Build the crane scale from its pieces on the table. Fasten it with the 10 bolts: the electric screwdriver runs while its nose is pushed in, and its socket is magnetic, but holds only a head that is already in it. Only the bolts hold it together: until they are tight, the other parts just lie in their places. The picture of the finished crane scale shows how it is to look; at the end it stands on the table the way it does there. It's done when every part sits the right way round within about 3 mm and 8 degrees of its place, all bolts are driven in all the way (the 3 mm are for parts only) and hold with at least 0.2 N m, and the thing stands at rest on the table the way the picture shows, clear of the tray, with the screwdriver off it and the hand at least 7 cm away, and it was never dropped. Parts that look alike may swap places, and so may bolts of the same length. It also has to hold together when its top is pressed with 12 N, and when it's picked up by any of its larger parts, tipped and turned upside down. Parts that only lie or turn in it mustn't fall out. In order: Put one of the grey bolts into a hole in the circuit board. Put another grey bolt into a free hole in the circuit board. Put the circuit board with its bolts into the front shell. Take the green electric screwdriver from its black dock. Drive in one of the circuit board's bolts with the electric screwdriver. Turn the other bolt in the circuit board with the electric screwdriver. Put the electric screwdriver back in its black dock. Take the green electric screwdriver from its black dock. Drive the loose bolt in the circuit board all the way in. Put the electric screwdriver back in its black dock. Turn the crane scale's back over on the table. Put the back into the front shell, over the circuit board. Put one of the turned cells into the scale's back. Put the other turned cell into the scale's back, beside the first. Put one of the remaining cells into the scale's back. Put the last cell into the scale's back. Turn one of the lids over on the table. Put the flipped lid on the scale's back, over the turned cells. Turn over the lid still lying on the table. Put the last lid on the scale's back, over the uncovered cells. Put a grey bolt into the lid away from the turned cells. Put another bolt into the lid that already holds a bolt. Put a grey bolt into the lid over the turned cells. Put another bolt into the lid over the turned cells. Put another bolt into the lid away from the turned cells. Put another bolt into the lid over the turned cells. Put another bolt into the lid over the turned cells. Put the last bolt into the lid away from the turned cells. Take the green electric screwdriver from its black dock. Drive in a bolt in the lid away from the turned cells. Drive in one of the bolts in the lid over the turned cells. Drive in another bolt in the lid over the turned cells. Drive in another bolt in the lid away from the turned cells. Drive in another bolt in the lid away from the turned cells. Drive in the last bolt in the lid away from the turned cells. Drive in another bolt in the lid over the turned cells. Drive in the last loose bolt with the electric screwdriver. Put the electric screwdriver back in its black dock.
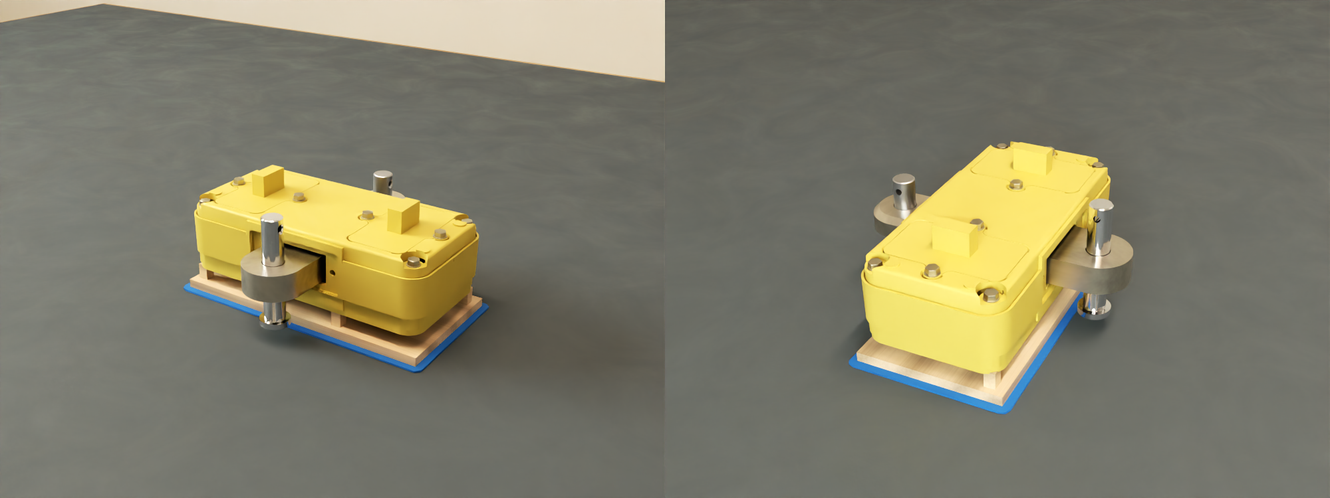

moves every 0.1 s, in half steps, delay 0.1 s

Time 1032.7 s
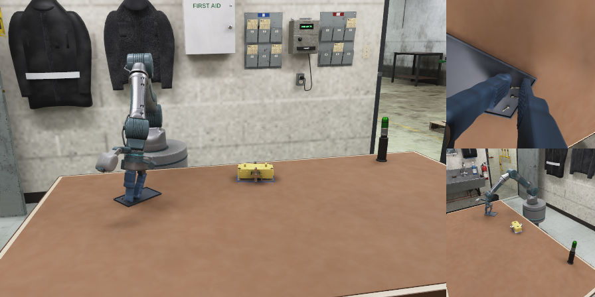C516 R413635548488596476455473415017e410522644

R500502504
R498502502
R500496502
R498496502
hold
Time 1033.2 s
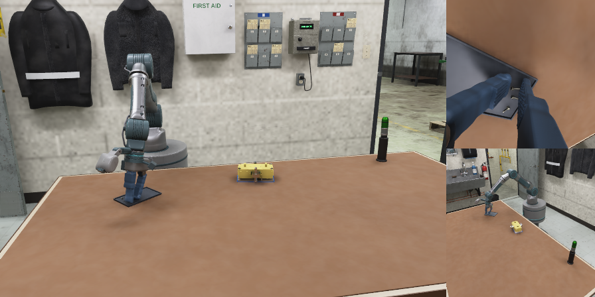C516 R413636548487596476455473415017e410523644

hold
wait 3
R500498502
R500500502
R500502502
R500504502
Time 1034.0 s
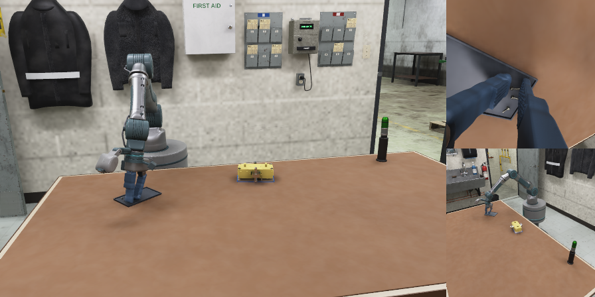C516 R413636548488596476455473415017e410523644

R498504502
R498502500
R498496502
hold
hold
R500498502
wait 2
R500498502500500500496
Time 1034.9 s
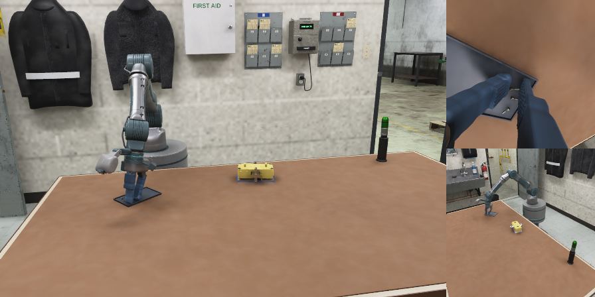C516 R413637548488596476455473415017e410523644

hold
hold
R498498502496500502500
R498500504490500505500
R498502504488500505500
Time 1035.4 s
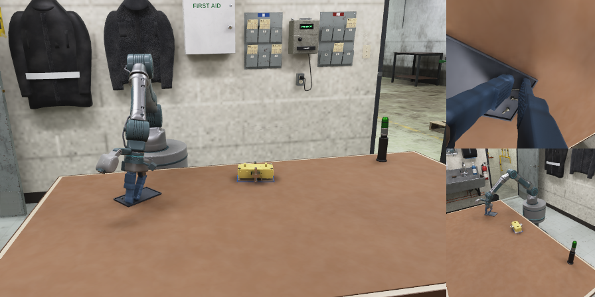C516 R413637548487596474455471415013e411523644

R498502502490500505500
R498502502
hold
hold
hold
hold
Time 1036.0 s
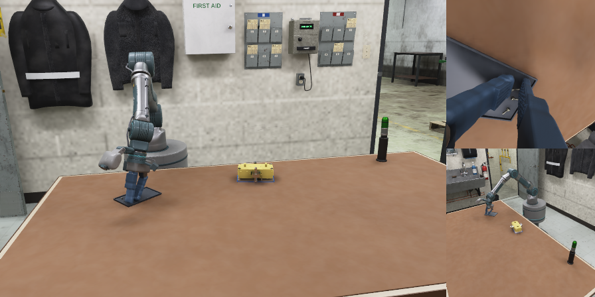C516 R413637548484594469456465417013e412521646

R498504502
R498508504
R496512504
R496516504
R496518504
hold
R496518506502500500497
hold
R496518506502500500497
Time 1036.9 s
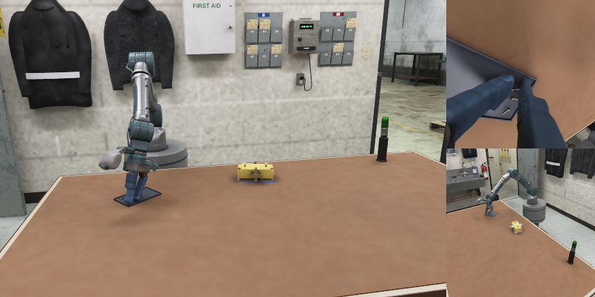C516 R413637548484593468457464417013e412521646

hold
hold
hold
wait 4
R496518504508500496500
R496518504518500491500
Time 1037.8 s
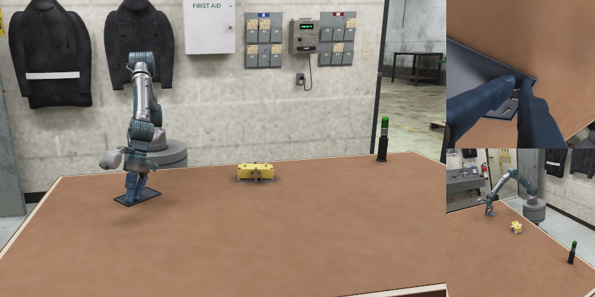C516 R413637548483593468457464418011e412521646

R496516504527500487500
R496514504529500485500
R498514504529500485500
R498512502529500485500
R498514502529500485500
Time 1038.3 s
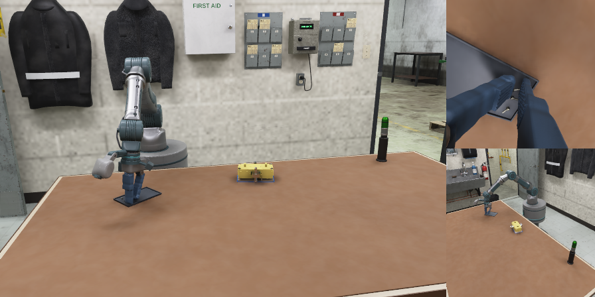C516 R413637548494599488454487412011e408527640

R498514500527500485500
R498514500527500485500
R498514500527500487500
R498514500521502489495
R498514500508502494495
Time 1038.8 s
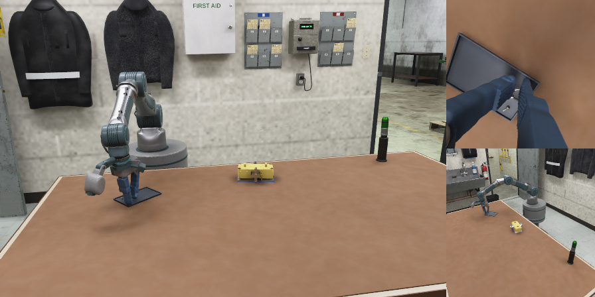C516 R413637548508599514454516412010e404542629

R498514500500500500495
hold
R500516502500500500500
R500514502
hold
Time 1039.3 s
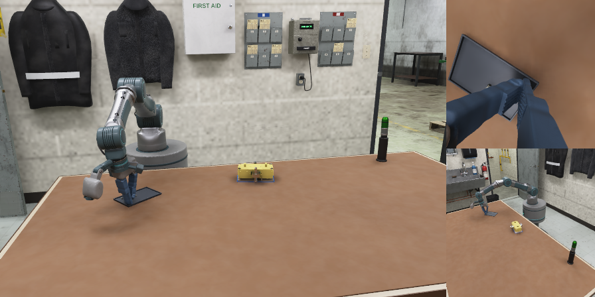C516 R413637548510598518455521413000e404546627

hold
hold
hold
hold
hold
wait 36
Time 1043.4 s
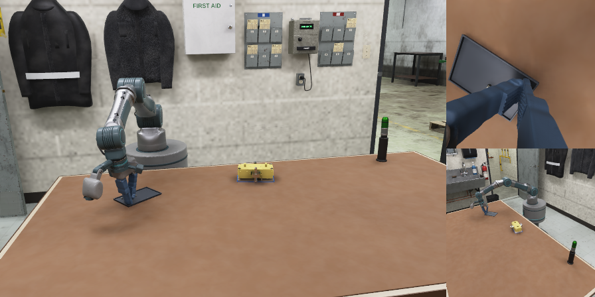C516 R413637548510598518454521413000e404546627

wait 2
R500510502502500498500
R500506502508500494500
R500504502510500495500
hold
R498504504
hold
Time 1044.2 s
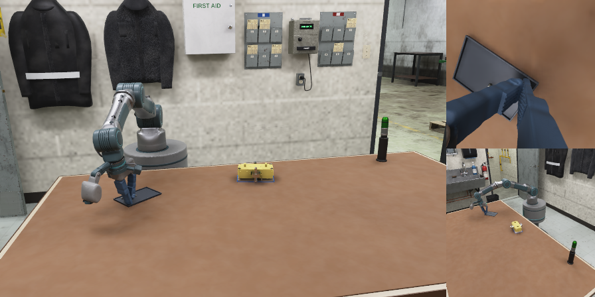C516 R413636548512596524455527415000e403551625

R500496502
hold
hold
hold
hold
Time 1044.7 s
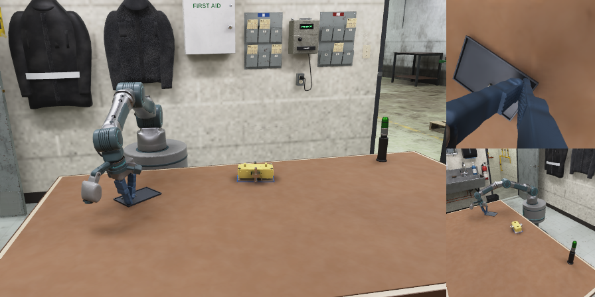C516 R413636548512596524455527415000e403550625

hold
R498502504
R496506506
hold
hold
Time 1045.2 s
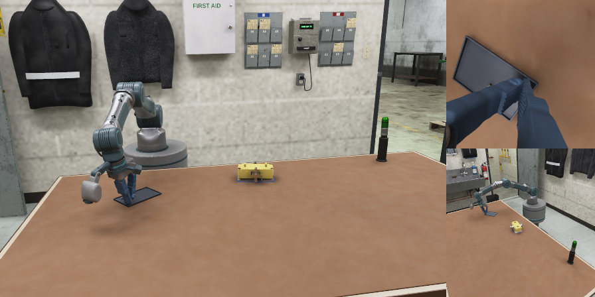C516 R413636548513596523455526415000e403550626

hold
hold
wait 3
R500500506
hold
R500498506
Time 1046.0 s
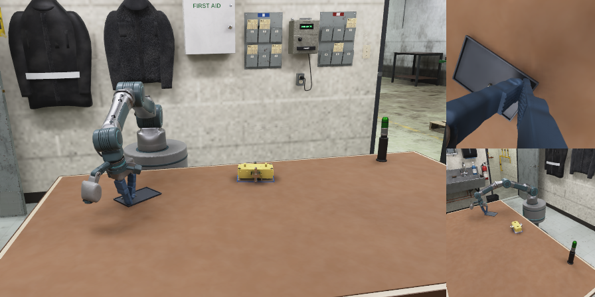C516 R413636548513596523455526415000e403550626

hold
R500496504498500502500
hold
R500494504496500502500
R498496502
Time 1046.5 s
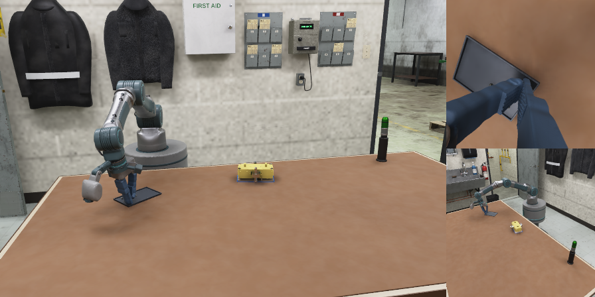C516 R413636548512597522455525414000e403548626

R496496500
R496498500
R496494500498500500500
R498492500496500502500
R496490500
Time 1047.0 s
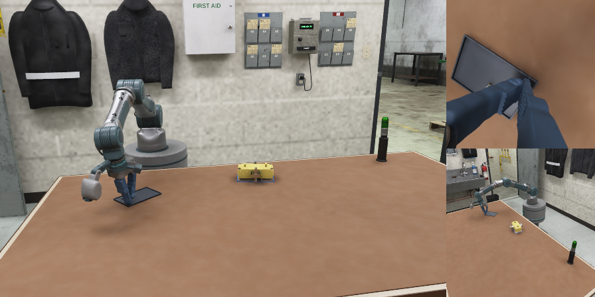C516 R413636547511597520455523414000e403547627

R498490498494500504500
R498486498490500505509
R500480502484500509500
R498478504482500509500
R502480504488498495500
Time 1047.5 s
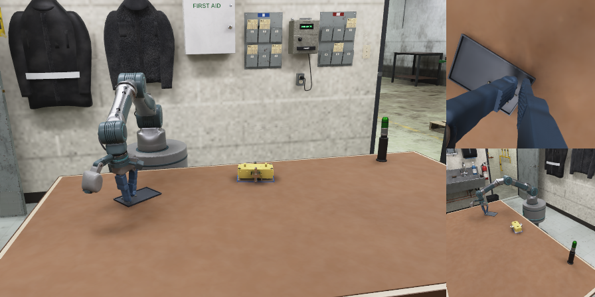C516 R412633547506599511454513412008e404541630

R506488502497494478508
R512492501503490450500
R518488503502486426500
R516484503489490411500
R512482503475498407500
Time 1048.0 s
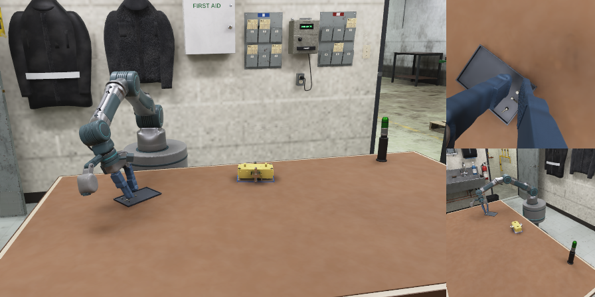C516 R415630547535593511465524409016e396539631

R506484498458514412500
R498488494448528421500
R494492492445538439500
R490500492450540455500
R490504495465532472500
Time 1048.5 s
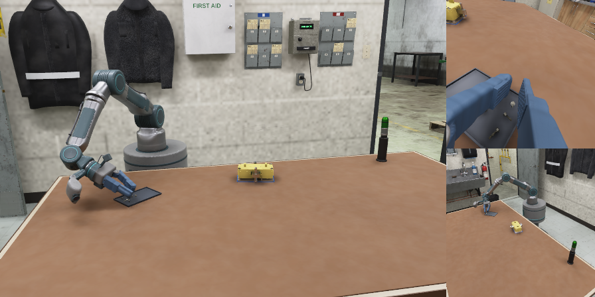C516 R417627545586542470464508407016e379538635

R492506498481518487500
R498502500492508496500
hold
hold
R500498504
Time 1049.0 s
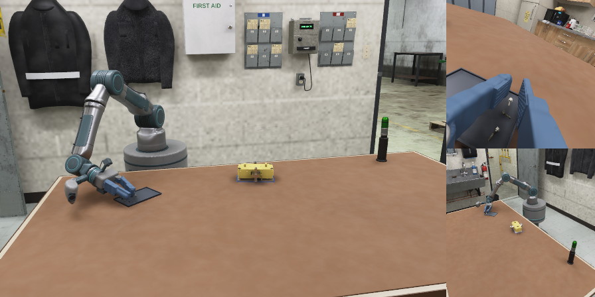C516 R415629545584529455453500412016e377538635

hold
R500498502
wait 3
R500498502500500500496
R502500504
R504504506
R504508508
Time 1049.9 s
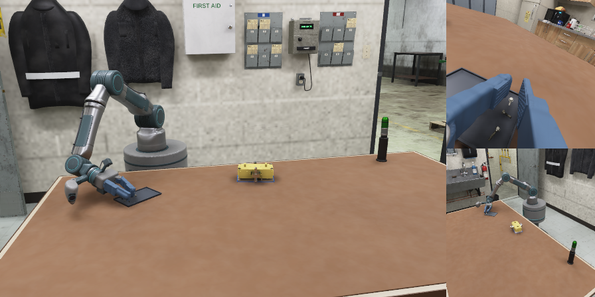C516 R415629545584529455453500412011e377538635

R504508508
R502506506
R502504504
R500500502500498498500
hold
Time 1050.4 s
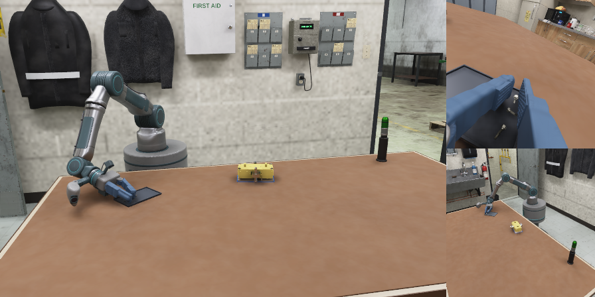C516 R416631546584529455453500412012e377539634

R500496502
hold
R502498502500500500497
hold
hold
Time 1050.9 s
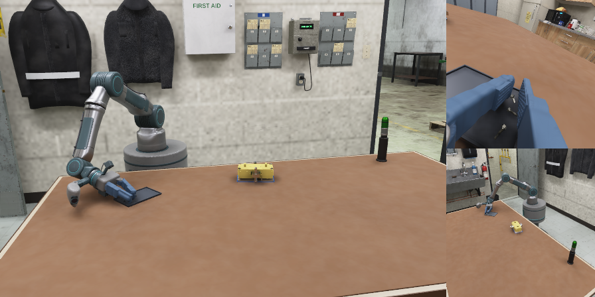C516 R416632546585528456454501411012e377540634

hold
R500496502500500500492
hold
hold
hold
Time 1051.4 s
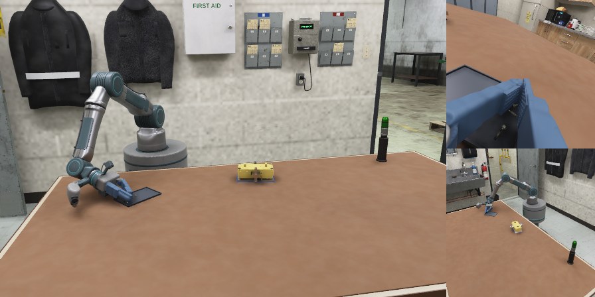C516 R416632546585529456454501411000e377540634

hold
R500494502
R498488502
R498478502
R498472502
R500474500
R500480500
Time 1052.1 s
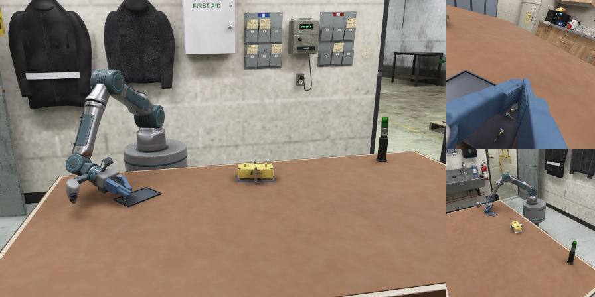C516 R416628546585529456454501411000e377538635

hold
R500494502
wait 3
R500494502500500502500
R498490504504496504500
R498486506510490508514
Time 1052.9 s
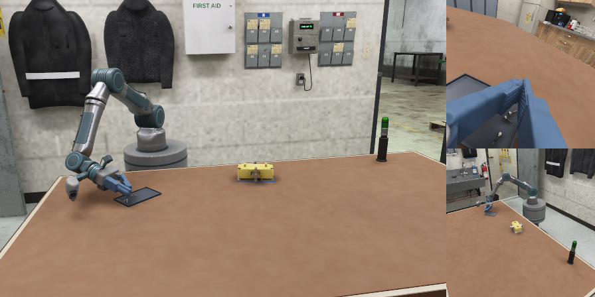C516 R416626546585529456454501411000e378536636

R493486510521480515507
R489488511533474528510
R483494513544470542500
R481500515545472554517
R475504515543478566500
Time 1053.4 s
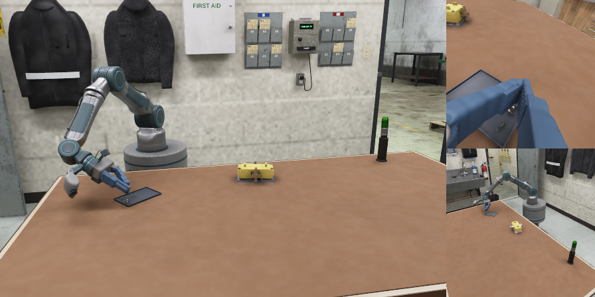C516 R414624548583553481469515406000e379535637

R473504513534488574500
R471502511522500577500
R472500509510506577500
R474498507500510574500
R478498503495510564500
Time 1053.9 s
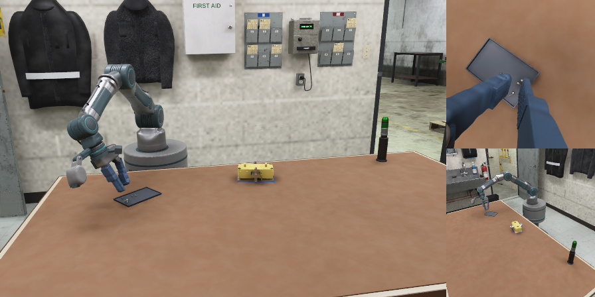C516 R407625550536593506463520409017e392532636

R484498503494508546500
R488498503495506528500
R494500504497502514500
hold
hold
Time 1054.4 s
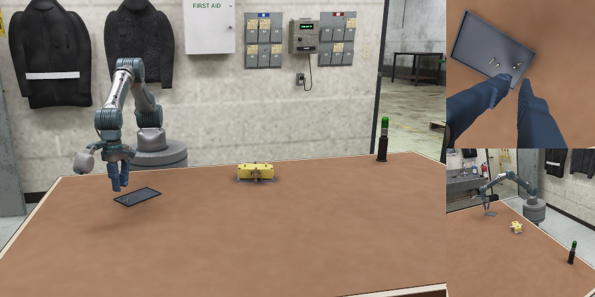C516 R403626550501600500453501412017e401527640

hold
hold
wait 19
R500496502500502500496
R504500500500510500500
R510504499500520500492
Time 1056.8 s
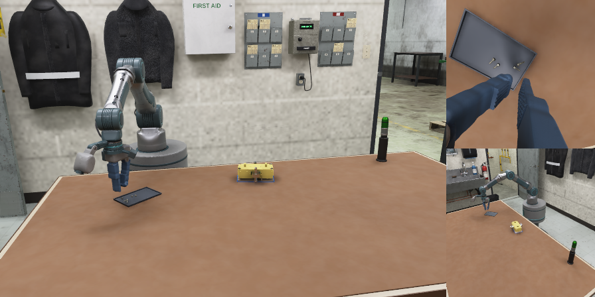C516 R403626550500600501452501412013e402527640

R518508495500536500500
R524512493500552500494
R526520491500558500500
R524526491498554500500
R518526495498538500500
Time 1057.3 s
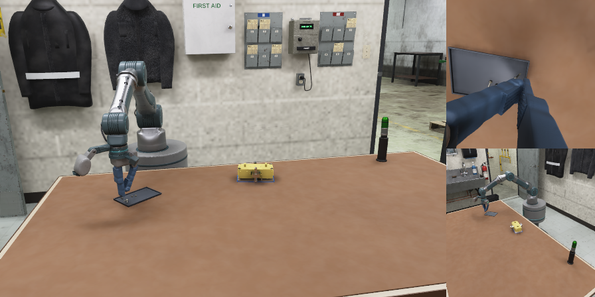C516 R409630548500600501422501438000e404530638

R510524501500522500500
R504516502
R502508502
R506500506
R510498508
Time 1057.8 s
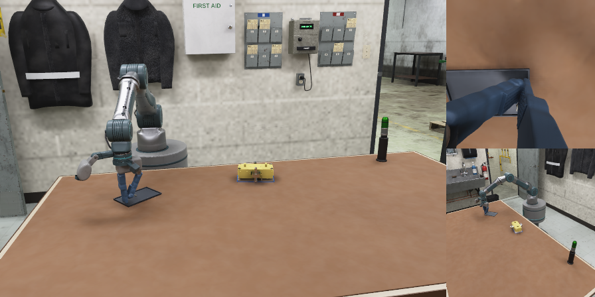C516 R411635548500600500414500449000e406533636

R513496513
R513498513
R511494513
R508492508
R502486504500502498500
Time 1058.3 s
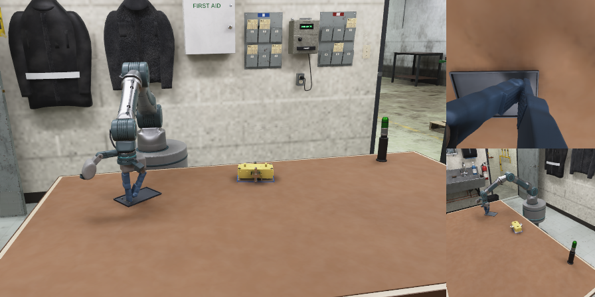C516 R414635550500600500414500449000e407531637

R498482500
R496482500500500500500
R498486502
hold
R498494502
